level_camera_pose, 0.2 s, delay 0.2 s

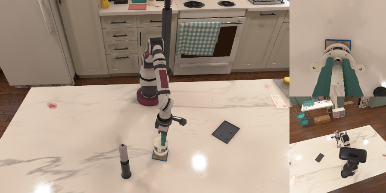R 76 854 678, 1 100 0, -29 0 -96, 17. Camera 964, -1 64 77, 100 2 0
R519714420501600500471500404017

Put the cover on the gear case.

R519715420505600498473499404000
